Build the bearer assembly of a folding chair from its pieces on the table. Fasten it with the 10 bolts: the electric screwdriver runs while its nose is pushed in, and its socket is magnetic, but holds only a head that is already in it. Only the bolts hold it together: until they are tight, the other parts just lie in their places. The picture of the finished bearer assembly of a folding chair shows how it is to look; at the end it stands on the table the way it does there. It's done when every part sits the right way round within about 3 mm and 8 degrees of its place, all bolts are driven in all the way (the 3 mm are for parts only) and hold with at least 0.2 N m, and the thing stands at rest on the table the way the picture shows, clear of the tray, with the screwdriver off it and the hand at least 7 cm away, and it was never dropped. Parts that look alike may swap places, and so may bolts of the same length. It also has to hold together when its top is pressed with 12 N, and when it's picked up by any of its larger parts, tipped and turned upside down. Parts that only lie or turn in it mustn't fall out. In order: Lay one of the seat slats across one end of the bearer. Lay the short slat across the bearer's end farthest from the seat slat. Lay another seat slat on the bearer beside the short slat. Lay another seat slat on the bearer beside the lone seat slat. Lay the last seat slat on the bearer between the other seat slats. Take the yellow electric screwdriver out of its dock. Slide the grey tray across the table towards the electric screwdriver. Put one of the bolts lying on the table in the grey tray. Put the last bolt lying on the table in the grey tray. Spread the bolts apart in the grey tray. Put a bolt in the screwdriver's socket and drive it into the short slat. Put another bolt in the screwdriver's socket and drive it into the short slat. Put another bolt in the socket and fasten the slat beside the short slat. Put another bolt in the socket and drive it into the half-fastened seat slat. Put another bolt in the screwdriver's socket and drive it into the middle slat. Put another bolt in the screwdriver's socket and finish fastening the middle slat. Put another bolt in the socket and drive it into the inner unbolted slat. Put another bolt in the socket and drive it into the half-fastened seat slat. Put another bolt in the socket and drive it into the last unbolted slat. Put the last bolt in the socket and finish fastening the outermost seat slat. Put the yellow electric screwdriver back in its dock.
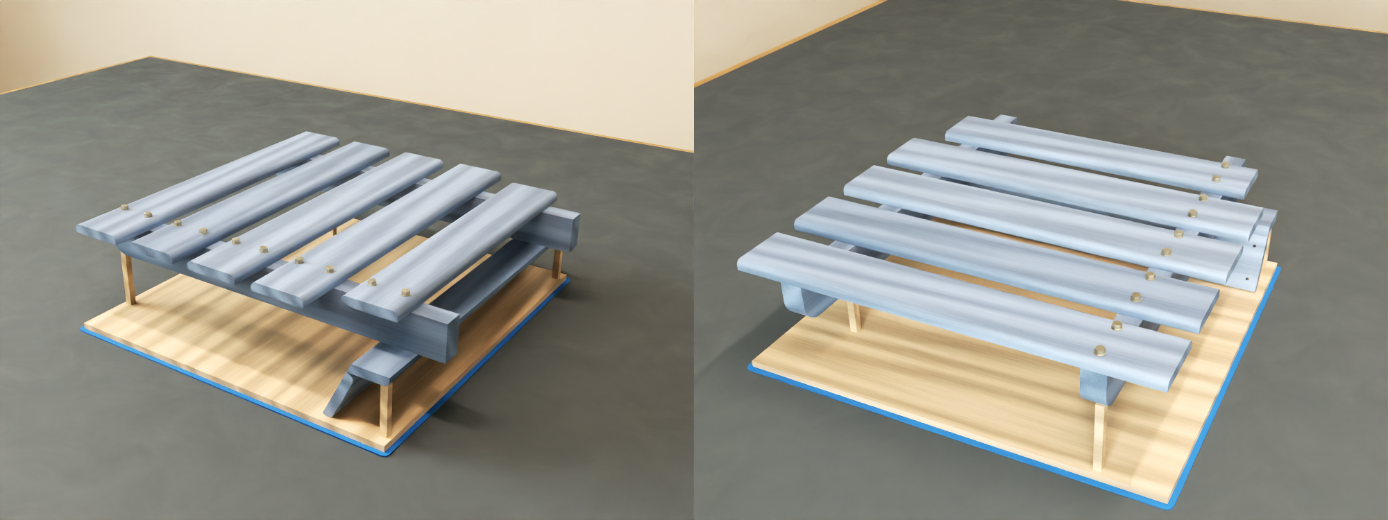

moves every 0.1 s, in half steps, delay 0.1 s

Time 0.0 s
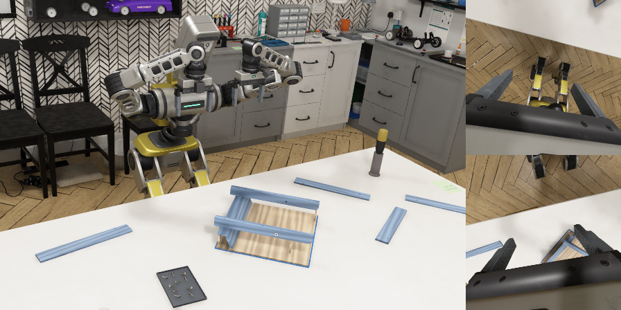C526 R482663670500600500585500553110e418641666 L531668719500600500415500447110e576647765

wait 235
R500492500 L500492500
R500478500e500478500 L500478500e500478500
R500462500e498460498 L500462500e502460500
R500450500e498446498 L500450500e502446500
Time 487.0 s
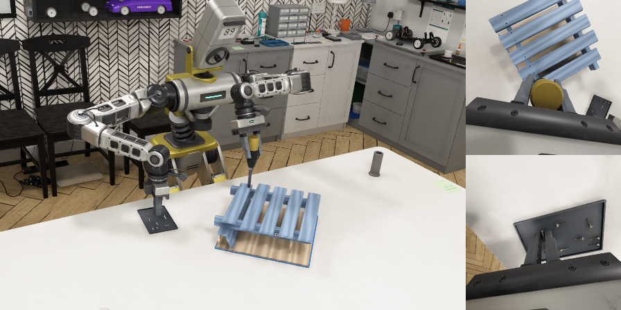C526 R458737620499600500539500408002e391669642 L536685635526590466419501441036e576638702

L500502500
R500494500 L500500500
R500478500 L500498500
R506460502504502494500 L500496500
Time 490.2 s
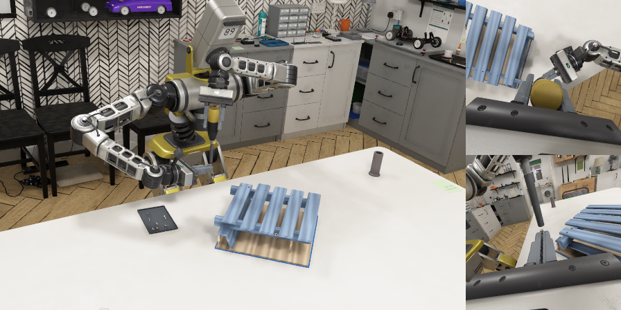C526 R501700640583507555555500417002e394673639 L500663635493591458401500516036e562631697

hold
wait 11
L500500502
L500504506
L500506506
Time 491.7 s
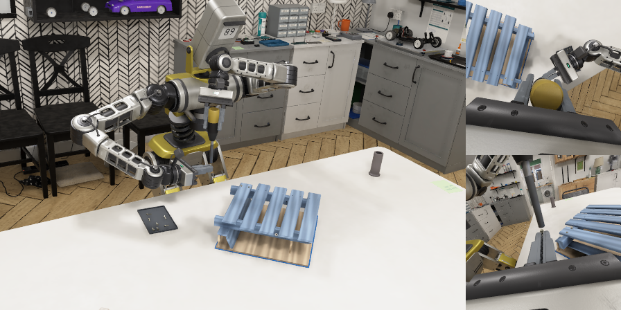C526 R501700640583507555555500417002e394673639 L500663635493591458401500516036e562631697

L502504504
L502502502
L500502500
L500504500
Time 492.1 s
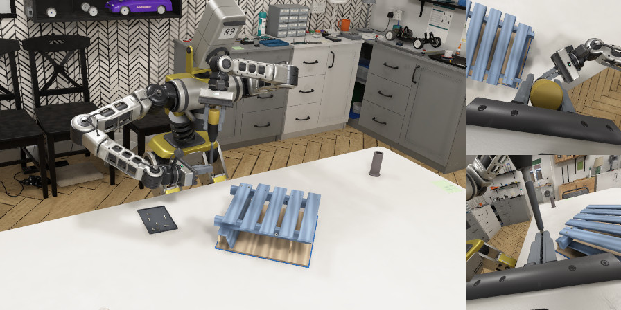C526 R501700640583507555555500417002e394673639 L500664636493591458401500516036e563632697

L500506500
L500506502
L500506502500500498500
L500508500
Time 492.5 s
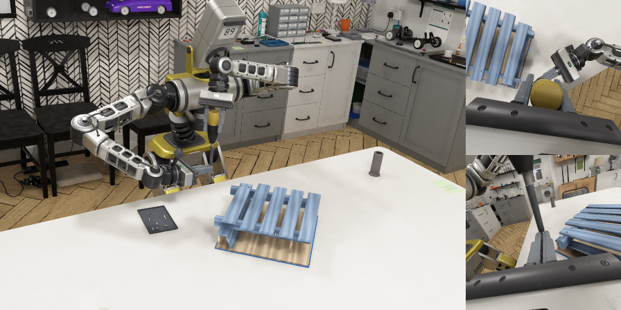C526 R501700640583507555555500417002e394673639 L500665636493590458401500516036e563632697

L500508500
L500508500
L500508502
hold
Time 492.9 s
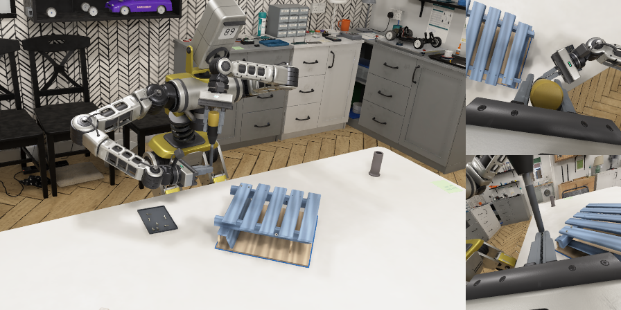C526 R501701640583508555555500417002e394673639 L500666636494590458401500516036e563632697

hold
hold
hold
L500504500
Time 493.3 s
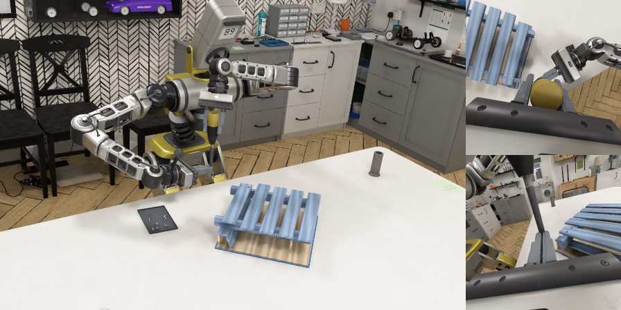C526 R501700640583508555555500417001e394673639 L500666636494590458401501516036e563632697

L500500500
L500498500
L500498500
hold
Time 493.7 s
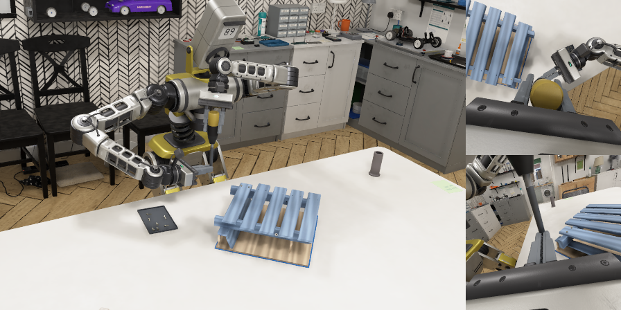C526 R501700640583508555555500417002e394673639 L500666636494590458401501516036e563632697

L500500500
hold
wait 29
R500498500500500500514
R500498500500500500510
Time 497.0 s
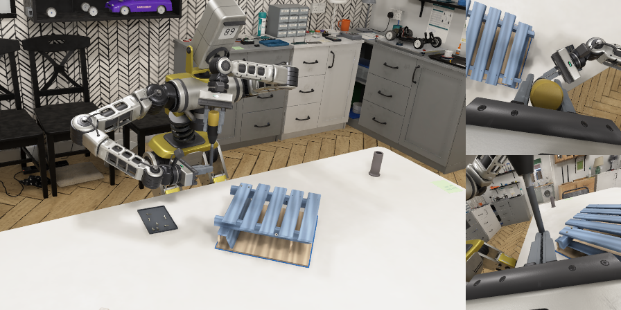C526 R501700640583507555555500417002e394673639 L500666636494591458401501516036e563632697

L500498502
hold
hold
L500496500
hold
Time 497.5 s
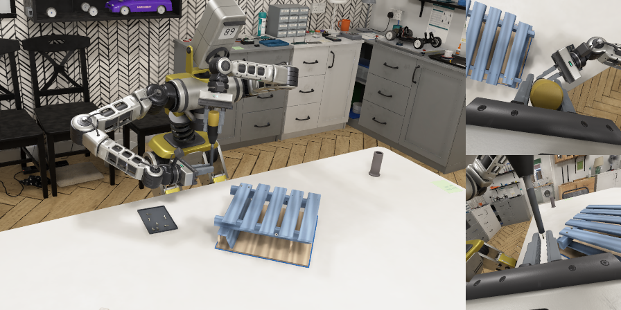C526 R501700640583507555555500417012e394673639 L500666636494591458401501516036e563632697

hold
R494502496 L500490500
R479500487 L500476500
R465502475496500502500 L510470500500494500500
R455508468484498509500 L534478495500482500500
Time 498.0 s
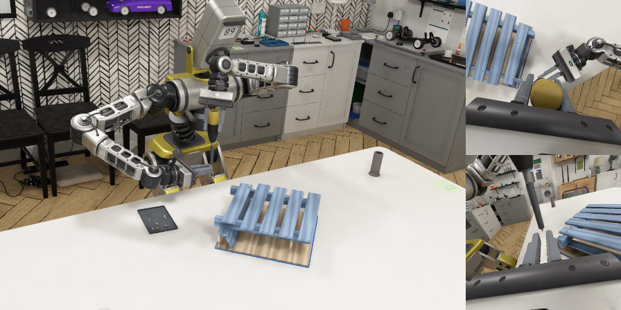C526 R500700638583507555555500417012e394672640 L500664636494591458401501516036e562631697

R453516466473496515500 L562492488500470500500
R457524464457494524500 L584508487500460500500
R461530465447492530503 L594520488500454500500
R465532467441488532500 L600524490500452500500
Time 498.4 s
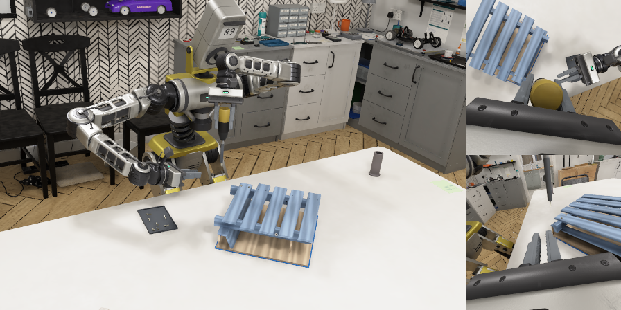C526 R491703632581522555557493418012e390667642 L509661634501591458400501500036e566630700

R467532469439480532495 L600524492500450500500
R467532469435472530500 L598524496500450500500
R465532467433464529500 L590524499500454500500
R465530467431454527500 L576524501500462500500
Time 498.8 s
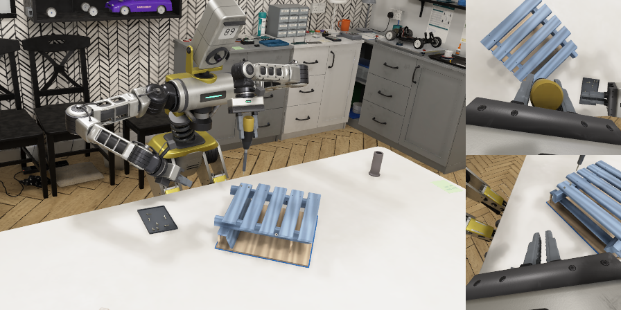C526 R483710625562565543573472437010e390665643 L533668632517591461408500461036e573632704

R463530465433444529500 L556526500500472498500
R463528465435432530500 L532530501500484498500
R463526465441426532500 L512528502
R465526467449424534500e527506477 L502518502500498500500
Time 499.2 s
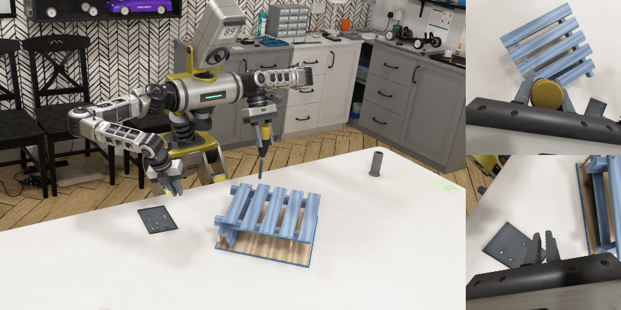C526 R475716617533592522594469488010e393666639 L545674632525591466419501442036e578634705

R469528471461432531503 L500510500
R477530479473448527503 L498508500
R483532487485466519497
R492526494492484510500
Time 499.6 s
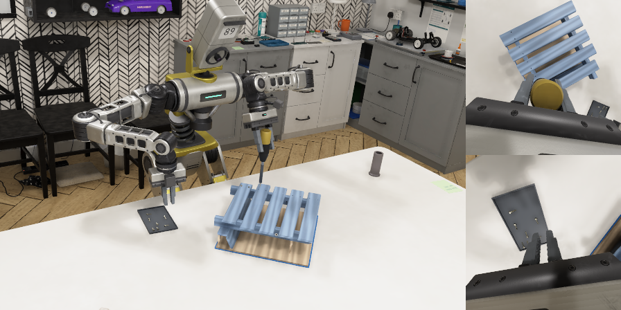C526 R468722611505600502591495540013e398668635 L546677632526591466419501441036e578636705

R498518500 L500498500
R500512502500500500500
R500508500
hold
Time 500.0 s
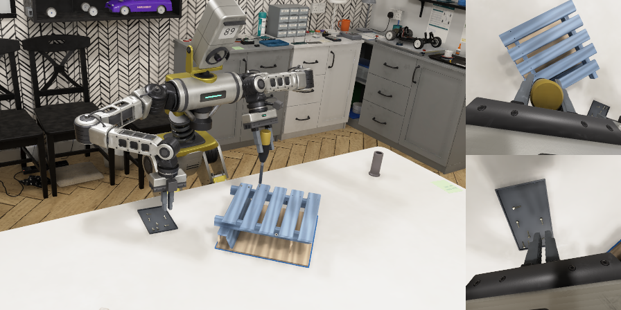C526 R467727611500600499588500547008e399670635 L546678632526591466419501441036e578636705

hold
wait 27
L498500502
L496508502
L494514502
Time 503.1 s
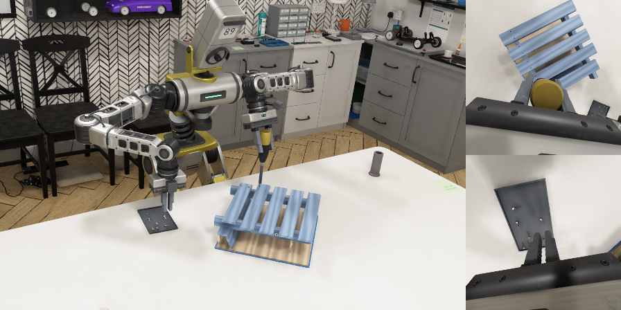C526 R467727611500600500588500547008e399670635 L545678632526591466419501441036e578636705

L496516502
L498514500
L500512500
L500512500
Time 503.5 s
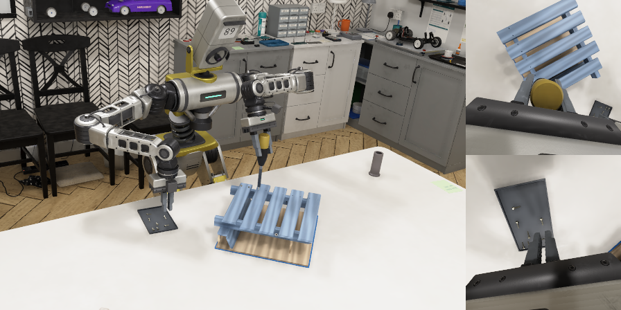C526 R467727611500600500588500547008e399670635 L545681632526591466419501441036e579637705

L500512500
L500512500
R500500500 L500514500
hold
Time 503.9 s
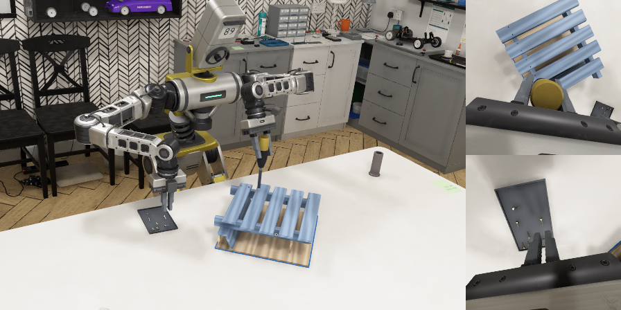C526 R467727611500600499588500547008e399670635 L545683632526591466419501441036e579638705

hold
L500510500
hold
L500512498
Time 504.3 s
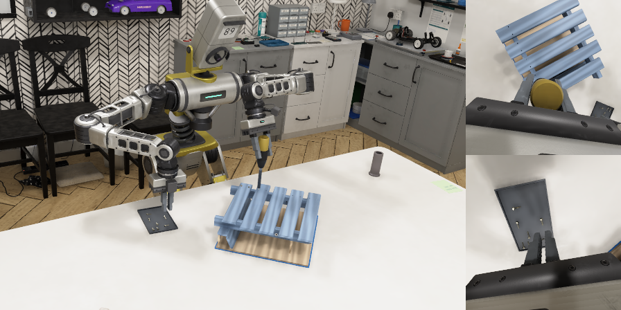C526 R467727611500600499588500547008e399670635 L545683632526590466419501441036e579638705

hold
hold
hold
hold
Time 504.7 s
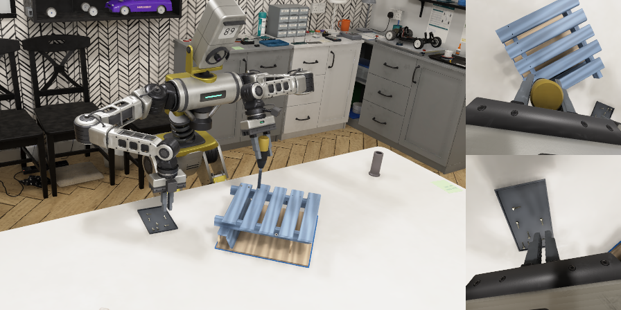C526 R467727611500600499588500547008e399670635 L545683632526591466419501441036e579638704

hold
hold
hold
L500510500
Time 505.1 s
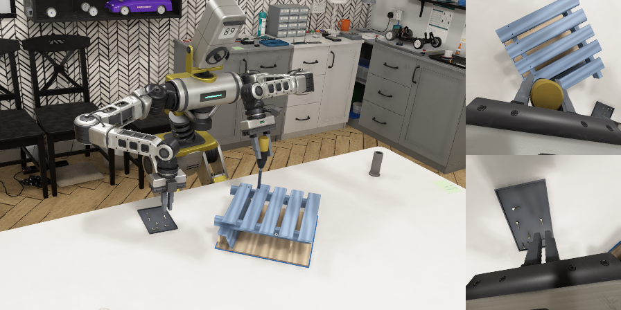C526 R467727611500600499588500547008e399670635 L545684632526591466419501441036e579638704

hold
L500512500
hold
hold
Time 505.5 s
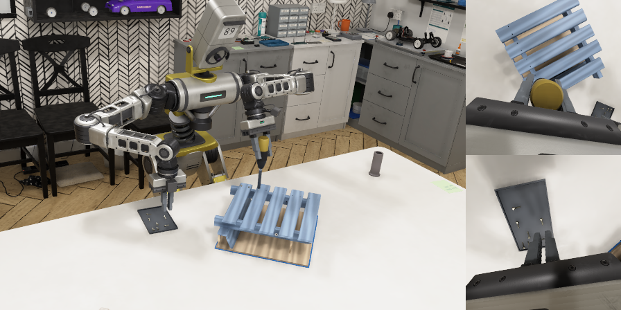C526 R467727611500600499588500547008e399670635 L545684633526590466419501441036e579638705

hold
hold
L500512498
hold
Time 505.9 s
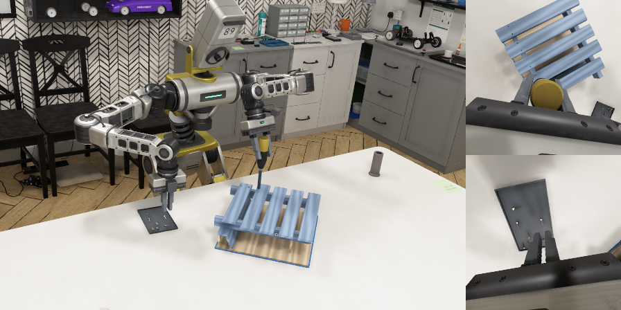C526 R467727611500600499588500547008e399670635 L545684633526590466419501441036e579638705

hold
hold
hold
hold
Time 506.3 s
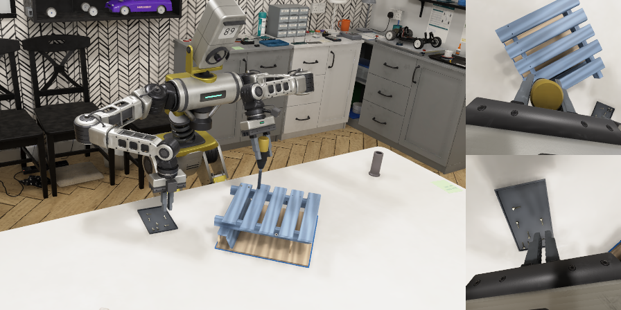C526 R467727611500600499588500547008e399670635 L545684632526590466419501441036e579639704

hold
L500512500
hold
hold
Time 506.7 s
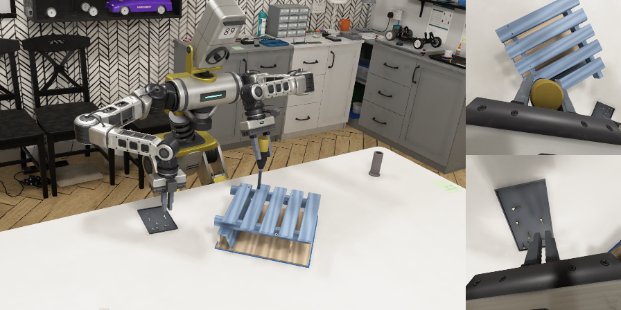C526 R467727611500600499588500547008e399670635 L545684633526590466419501441036e579639704

hold
hold
hold
L500512498
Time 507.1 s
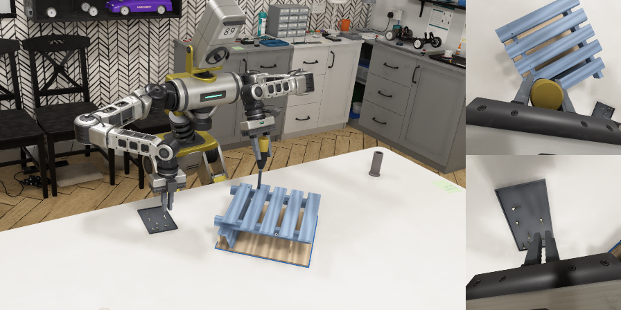C526 R467727611500600499588500547008e399670635 L545684633526590466419501441036e579639704

hold
hold
hold
L500512500
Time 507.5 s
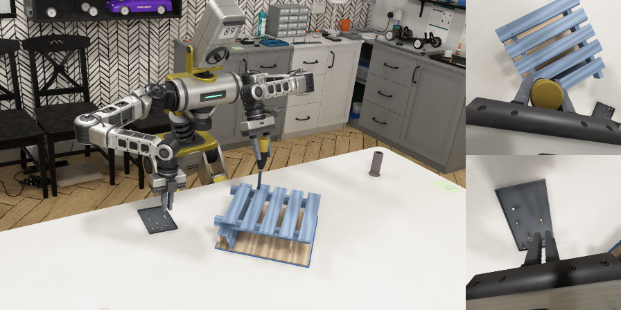C526 R467727611500600499588500547008e399670635 L545684632526590466419501441036e579639704

hold
hold
L500512498
hold
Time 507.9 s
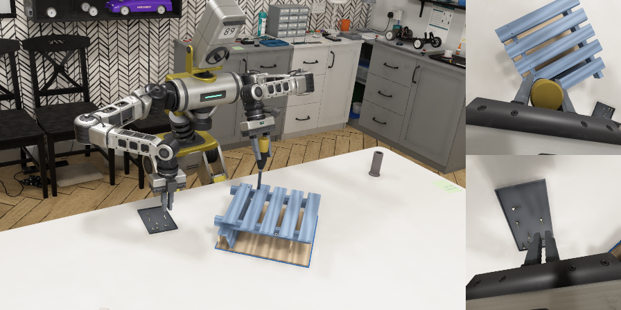C526 R467727611500600499588500547008e399670635 L545684633526590466419501441036e579639704

hold
L500512500
hold
L500512498
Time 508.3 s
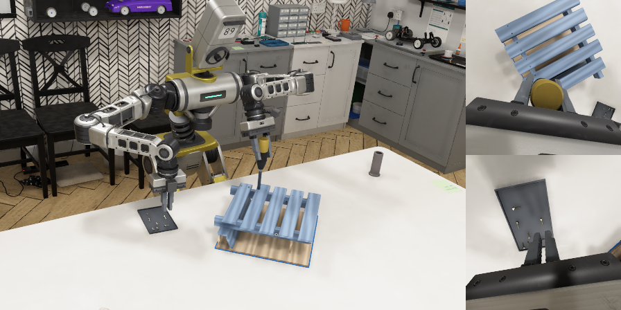C526 R467727611500600499588500547008e399670635 L545685633526590466419501441036e579639704

L500514498
hold
hold
hold
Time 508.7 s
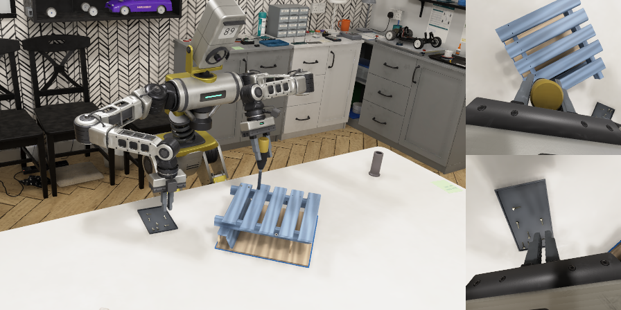C526 R467727611500600499588500547008e399670635 L545685633526590466420501440036e579639704

hold
hold
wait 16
R500510502
R498524504
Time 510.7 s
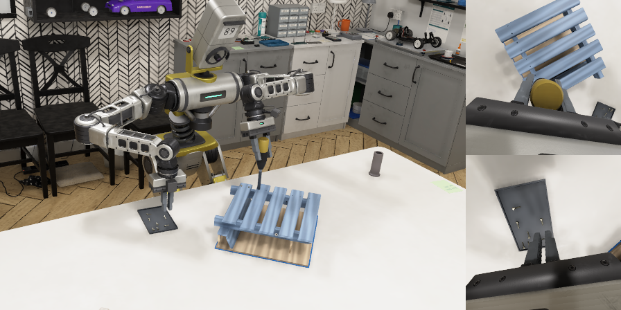C526 R467727611500600499588500547008e399670635 L545685633526590466419501441036e579639704

R496534506
R496538508
R496534506
R498524502
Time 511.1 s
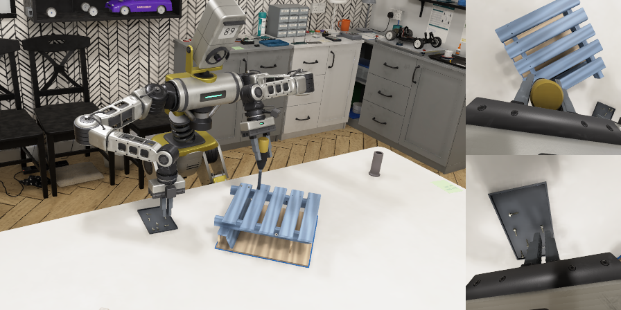C526 R467733612500600499588500547008e399671635 L545685633526590466419501441036e579639704

R500518500
R502514500
R500508500
R500504500
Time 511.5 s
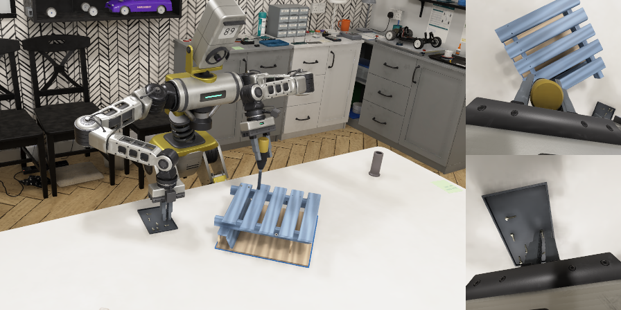C526 R467737613500600499588500547008e399672636 L545685633526590466419501441036e579639704

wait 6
R500500500
R500498498
hold
hold
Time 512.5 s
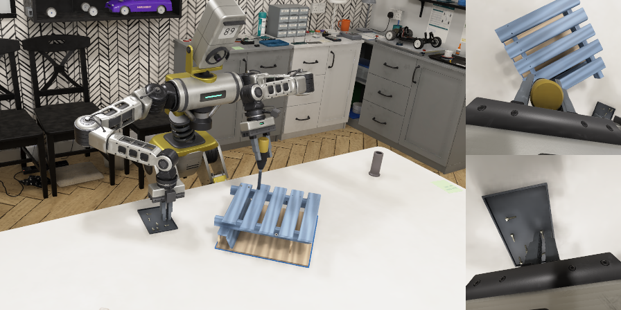C526 R466737613500600499588500547008e399672636 L545685633526590466419501441036e579639704

hold
R500504498
hold
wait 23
R502502500500500500492 L500510498
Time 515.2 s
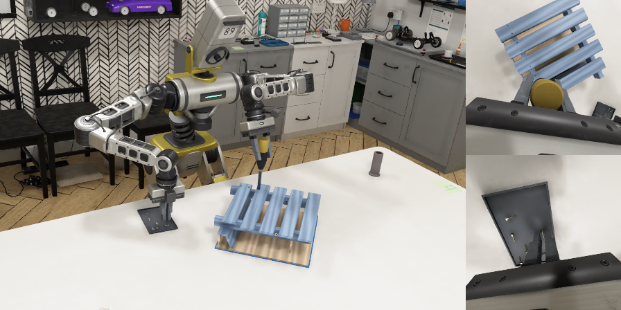C526 R466737613500600499588500547008e399672636 L545685633526590466419501441036e579639704

L500508498
L500504498
L500502500
R500494500 L500500500
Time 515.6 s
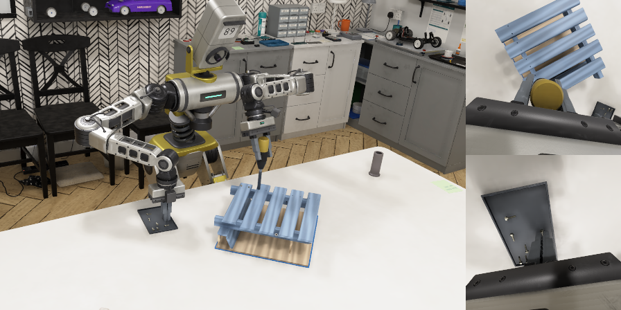C526 R467737613500600499588500547002e399672635 L545684632526590466419501441036e579639704

R500476500 L500498498
R504458502504510496500 L500494498
R514448509511526486500 L498490498
R527448521521544477500 L498484500
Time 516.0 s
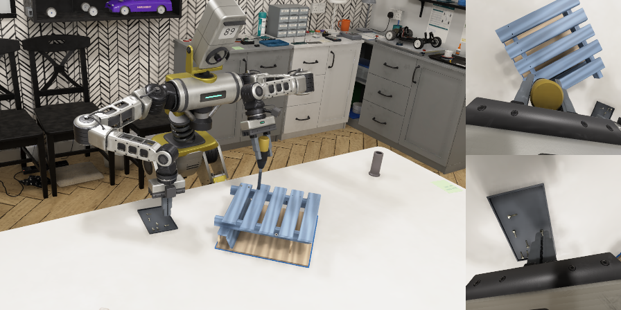C526 R467733613501600500590499544002e398671636 L545684632526591467419501441036e579638704

R539454533535564469500 L498476500
R547460538547574466500 L500478502
R549464538555576466500 L498478502500502500500
R552464540561570470500 L492474500500504500500
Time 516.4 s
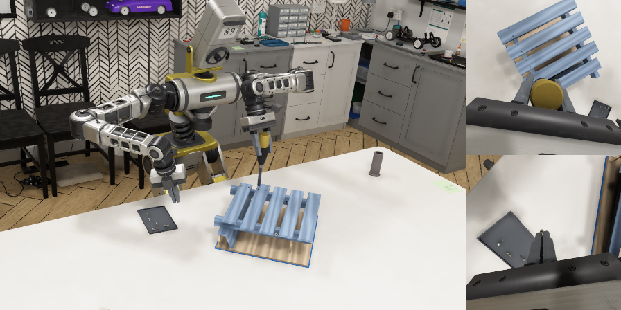C526 R475723619525595518597474500002e394668638 L545680632526591466419501441036e578637705

R552464540565562472500 L484470501500508500500
R549464538565550474500 L472468501500514500500
R547462538565540472500 L456468504500522500500
R547458538563530472500 L444470504500528500500
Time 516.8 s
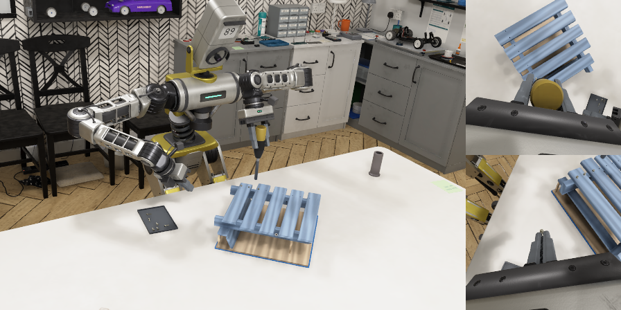C526 R487714628560569541575470440002e392667641 L540674632523591464415501448036e577634705

R545458536561522470500 L438470502500532500500
R543460534557516470500 L434470503498534500500
R537464531551512470500 L432472503498534500500
R529468525543508474500 L430474505500536500500
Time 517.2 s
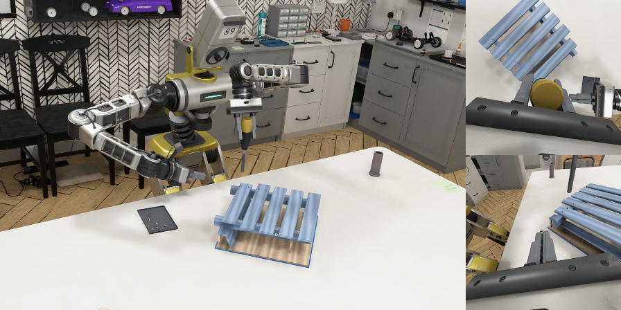C526 R496705635578533553559487420002e392669641 L527668633514590459405501470036e573632703

R523474517533504481500e510512492 L430474505500536500500
R517482513522502487500 L434474504500534500500
R510488510514500491500 L440478506500530502500
R504494508510500496500 L444480504498528502500
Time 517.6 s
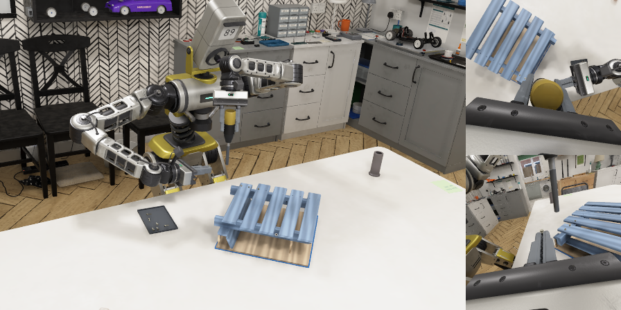C526 R500701639583513555555497417002e393672640 L514663634504590458400501492036e567630700

R504496504506500498500 L450488504498526500500
R502498502502500498500 L456494504500522500500
L468500503500516500500
R500500500 L478504501500510500500
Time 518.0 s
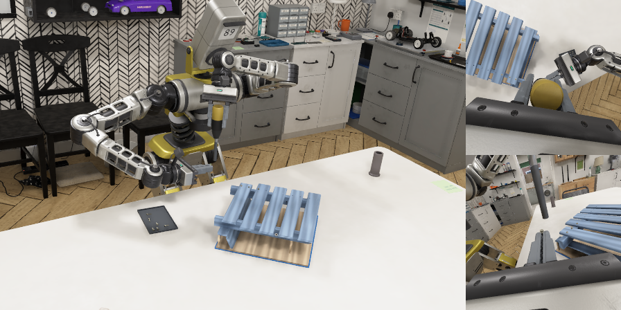C526 R501700640583508555555500417002e394673639 L502660635495590457401500512036e563630698

L488506500500506500500
L494506500
L498508502
L498506502
